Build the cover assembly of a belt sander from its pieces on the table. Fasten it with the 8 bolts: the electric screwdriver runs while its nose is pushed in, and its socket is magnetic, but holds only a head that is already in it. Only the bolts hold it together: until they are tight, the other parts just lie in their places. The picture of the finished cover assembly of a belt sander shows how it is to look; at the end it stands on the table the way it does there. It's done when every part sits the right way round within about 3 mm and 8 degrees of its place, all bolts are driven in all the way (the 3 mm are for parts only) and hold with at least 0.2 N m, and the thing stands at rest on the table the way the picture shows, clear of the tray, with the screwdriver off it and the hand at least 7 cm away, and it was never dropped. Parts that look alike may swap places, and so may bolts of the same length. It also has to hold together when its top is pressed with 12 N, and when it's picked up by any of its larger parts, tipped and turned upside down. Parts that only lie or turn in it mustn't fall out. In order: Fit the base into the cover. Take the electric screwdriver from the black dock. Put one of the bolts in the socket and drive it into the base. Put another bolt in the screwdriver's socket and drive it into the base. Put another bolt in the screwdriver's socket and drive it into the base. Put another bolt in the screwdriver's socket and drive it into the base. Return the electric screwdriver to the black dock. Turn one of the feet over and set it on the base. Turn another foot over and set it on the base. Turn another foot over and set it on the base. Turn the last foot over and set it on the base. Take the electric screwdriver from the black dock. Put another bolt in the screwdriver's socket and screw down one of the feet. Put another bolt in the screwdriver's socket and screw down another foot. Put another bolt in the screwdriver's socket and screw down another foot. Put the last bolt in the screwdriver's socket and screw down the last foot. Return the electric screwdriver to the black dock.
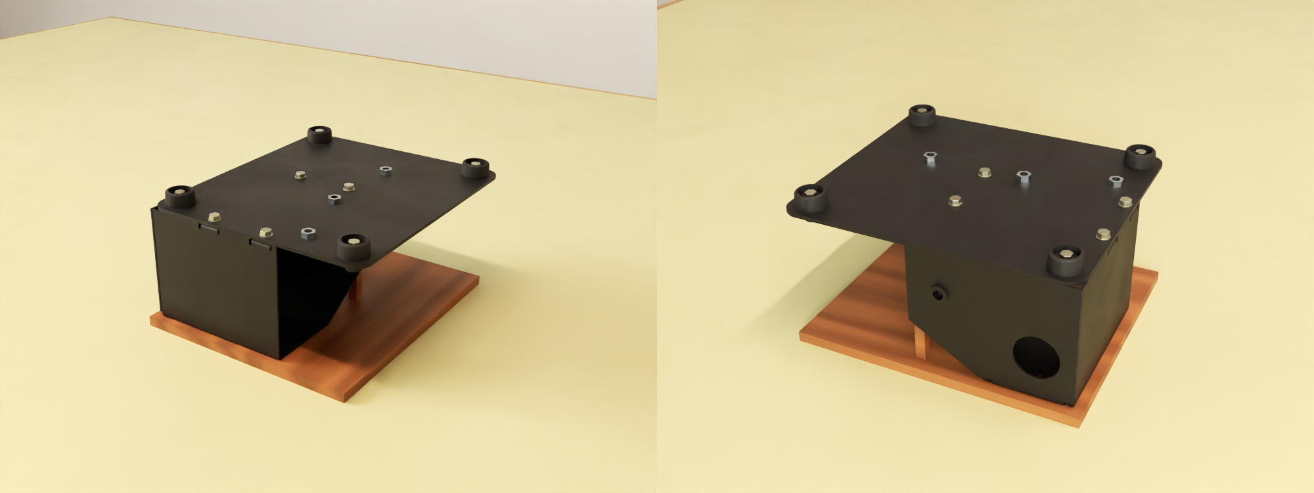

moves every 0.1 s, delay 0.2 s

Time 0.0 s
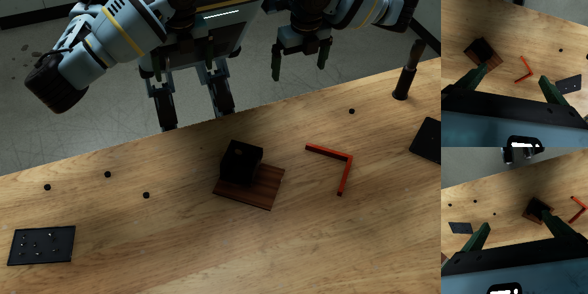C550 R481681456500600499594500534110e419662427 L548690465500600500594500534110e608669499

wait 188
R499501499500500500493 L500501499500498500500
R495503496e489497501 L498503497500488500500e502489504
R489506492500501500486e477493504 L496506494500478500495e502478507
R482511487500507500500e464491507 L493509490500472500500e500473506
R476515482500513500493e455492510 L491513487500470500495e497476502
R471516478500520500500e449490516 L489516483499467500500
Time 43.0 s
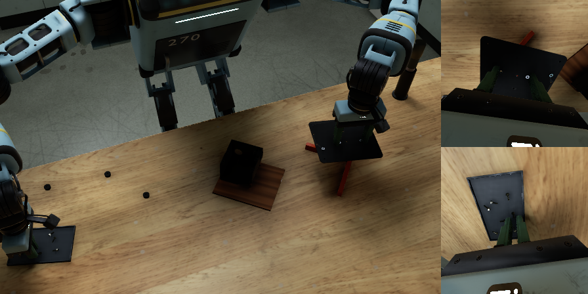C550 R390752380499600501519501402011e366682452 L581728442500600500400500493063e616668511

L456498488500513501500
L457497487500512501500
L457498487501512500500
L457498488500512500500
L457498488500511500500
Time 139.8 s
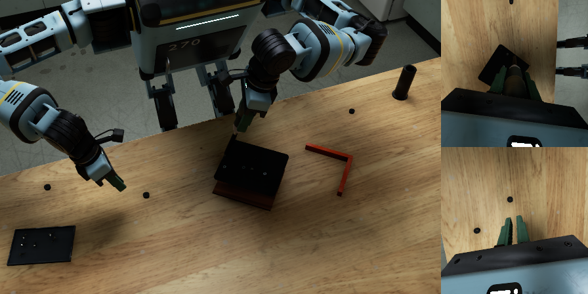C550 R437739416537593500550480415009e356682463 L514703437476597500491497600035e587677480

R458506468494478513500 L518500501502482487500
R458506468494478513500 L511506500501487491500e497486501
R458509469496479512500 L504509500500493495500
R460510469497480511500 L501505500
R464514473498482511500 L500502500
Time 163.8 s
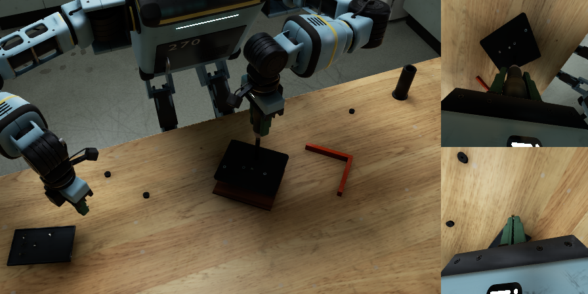C550 R420742403516599500578487439002e358682460 L524708437500600500454500589035e587665481

R541495531507521487500 L496490500500494504500
R541495530508521487500e499498501 L490489499501488508500
R541495530509519487500 L483490500502482512500
R540495529510518488500 L475494500502479514500
R540496529511518488500 L470498500504477515500
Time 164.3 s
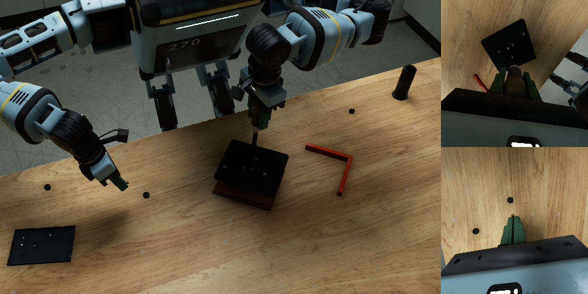C550 R443739419539592499544481412002e357682462 L522702437494600501445496584035e587663481

R540497528511517488500 L467502500506476516500
R537500525510515490500 L470507500507476516500
R532503520509513491500 L478516500508476517500
R526505514508510492500 L484521500510476517500
R517507507 L485519500511478516500
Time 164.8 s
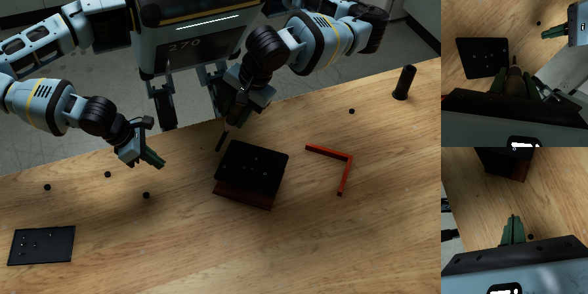C550 R463737433557582500513491401002e360685458 L508701438469595501421474556035e586670480

R509507502502502499500 L486515500511481515500e508521506
R504504500 L487511500511483513500
L491508500509487510500
L493506500506493507500
L495504500502497503500
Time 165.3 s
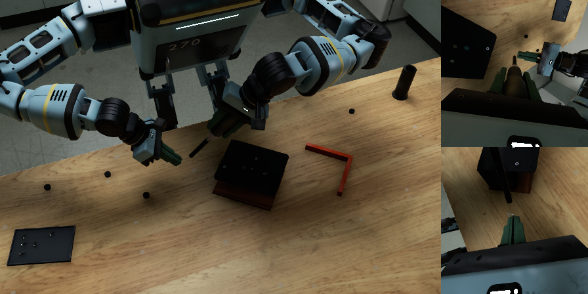C550 R474740438564577500500500400002e364689454 L498711438440580501420441509035e591683483

hold
L500500501500500500500
hold
hold
hold
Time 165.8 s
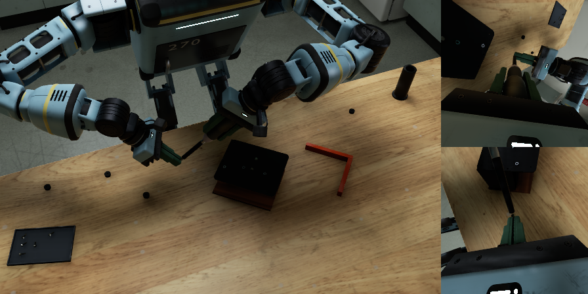C550 R474740438564577500500500400002e364689454 L496714438436577500423436500035e592686484

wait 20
L499500500
L498501499
L498502499
L498502500
L498502500495506500500
L499502500487515500500
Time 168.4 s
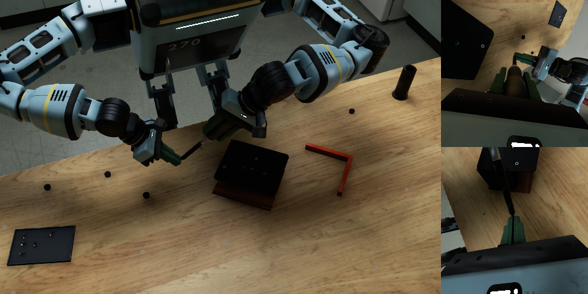C550 R474740438564577500500500400002e364689454 L495714438436577501423436500035e591686483

L500502500483520500500
R500499500 L499501500482521500500
L499500499482521500500
L499499500482521500500
L499500501483520500500
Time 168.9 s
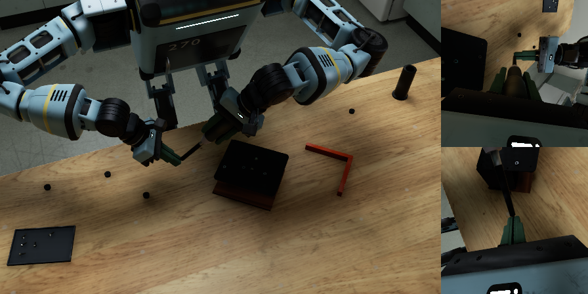C550 R473740438564577500500500400002e364689454 L495715438435576501428439535035e590689483

L499500501482520500500
L500500501482521500500
L500501500483521500500
L500501500483521500500
L499501500482521499500
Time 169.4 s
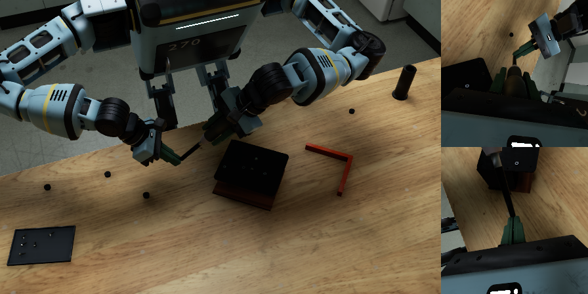C550 R473740438564577500500500400001e364689454 L494715438436577500451459577035e590691483

L499501500482521499500
L499501500483521500500
L499501500483521500500
L499500500482521499500
L499500500482521499500
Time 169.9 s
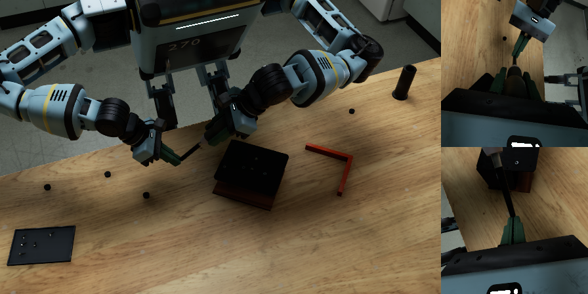C550 R473740438564577500500500400001e364689454 L494716438436576500487489599035e589694483

L499501500483521500500
L499501500483521500500
L499501500483521500500
L499500500488515500500
L500500500495506500500
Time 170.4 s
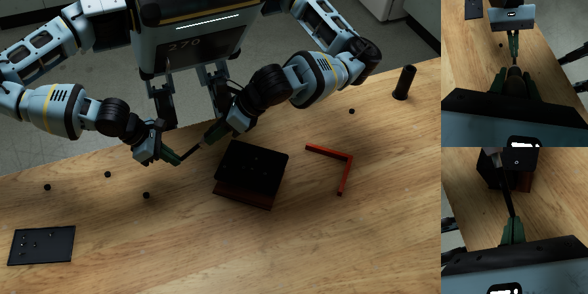C550 R473741438564577500500500400001e364689454 L494716438436577500526522594035e588696483

hold
hold
Le494513500
hold
L499501500
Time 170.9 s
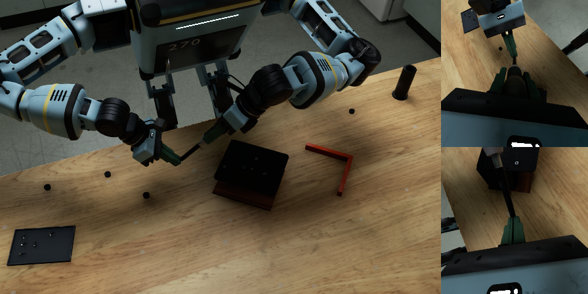C550 R473740438564577500500500400001e364689454 L494716438436577500539532586035e588696483

hold
hold
hold
R500499500499500499500
hold
hold
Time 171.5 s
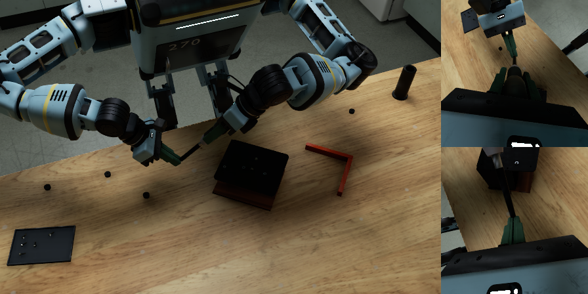C550 R473740438564577500500499400000e364689454 L494716438436577500539532587035e586699483

hold
hold
hold
hold
hold
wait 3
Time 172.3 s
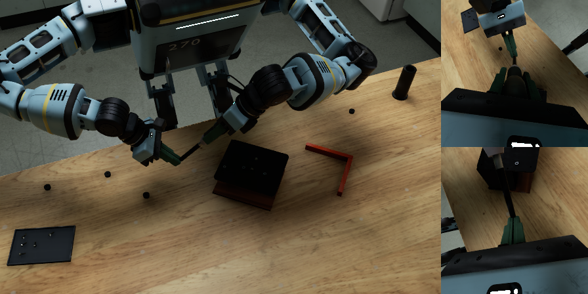C550 R473740438564577499500499400001e363689454 L494716438436576500538532587035e586700483

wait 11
R501500500500500500514
R501500500500500500510 L501499500
R499498500 L501498500
R492493499 L503496500
R484489496502501501500 L504494500501499499500
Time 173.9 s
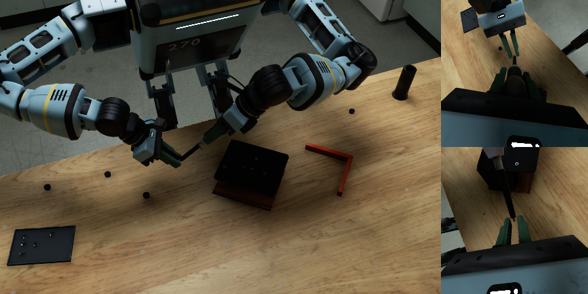C550 R474740438564577499500499400016e364689454 L494716438436577500539532587035e586699483

R471490489505506504500 L507492501504494495500
R461493481508511508500 L509491502508489490500
R455498475510515510500 L510489503511485487500
R453503471511517511500 L510486504512482484500
R452506470511518512500 L510482505512479483500
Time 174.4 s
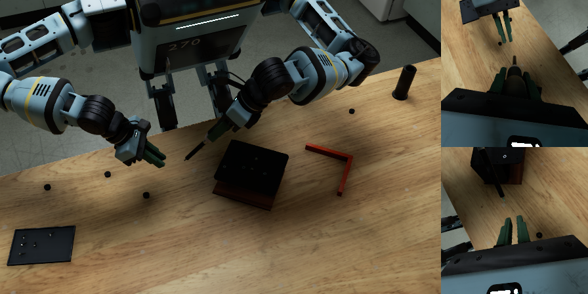C550 R461736433559581499491506401012e357684461 L497713438442582500533524591035e587694482

R452507469511520513500 L510480507511477482500
R452508469510521514500 L508480508509476481500
R452508469509522514500 L507482509507475481500
R452507470507522514500 L507487509505476483500
R452506470506523514500 L507493508504478484500e488468499
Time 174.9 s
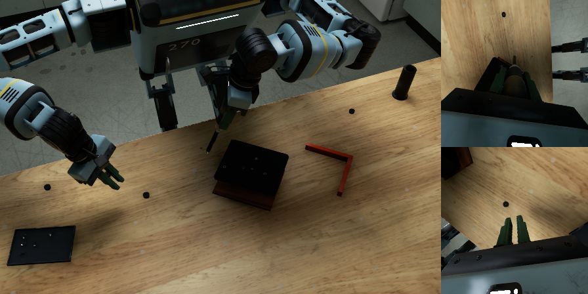C550 R437738419542591499458519411012e354681467 L502705441469595501501500600035e582676477

R452506470505523514500 L505501505502482487500e489470500
R452507469504522513500e504502493 L503506502501487490500
R453510470503521512500 L502510500501493495500e495497499
R454511471502520512500e506509490 L500506500
R458510471500518511500
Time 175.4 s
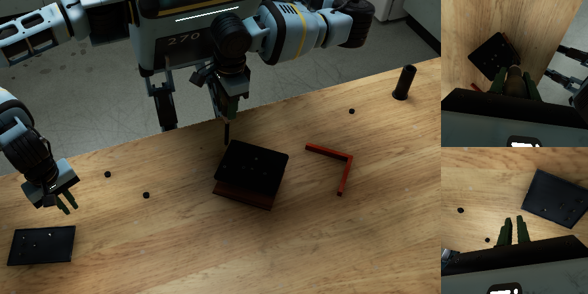C550 R410741403518598499421514440012e355679465 L505701444498600500462499592035e575662476

R466515477500514509500
R480521488500507505500
R493518495499502502500
R499510499
R500503500
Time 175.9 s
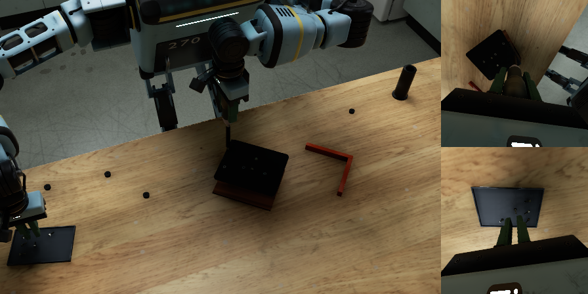C550 R388749390500600500405500469012e358683460 L506704444501600501458500591035e575661476

hold
hold
hold
hold
hold
hold
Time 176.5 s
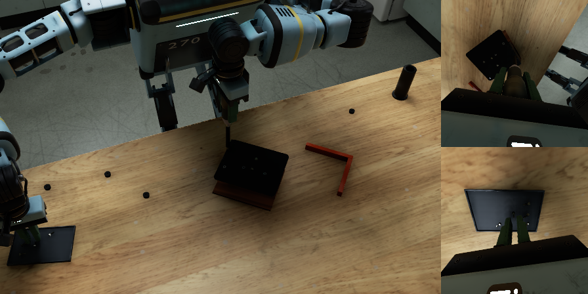C550 R387752389499600499405499470012e359684460 L506704444501600501458500591035e575661476

hold
hold
hold
hold
hold
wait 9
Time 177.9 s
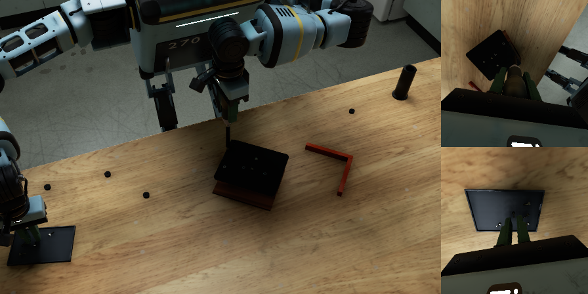C550 R387752389499600499405499470012e359684460 L506704444501600501458500591035e575661476

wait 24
R500502500500502500500
R500504500501504500500
R500505500501504500500
R500504500501504500500
R500504500
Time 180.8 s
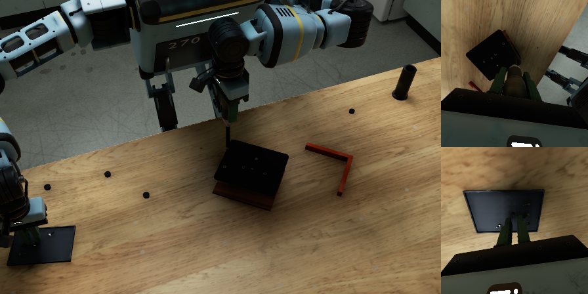C550 R387753389499600500404499473012e359684460 L506704444501600501458500591035e575661476

R500504500
R500504500
R500504501
R500504501
R500500500
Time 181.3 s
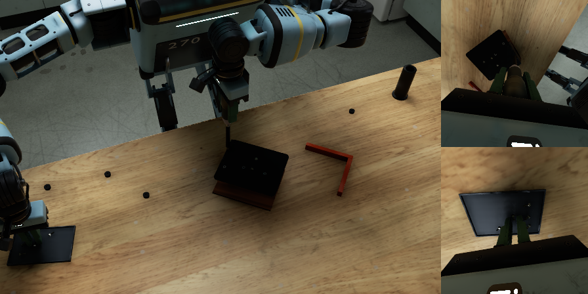C550 R387755389499600501403499476012e359685459 L506704444501600501458500591035e575661476

hold
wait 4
R500500500500500500488
hold
R499500500
hold
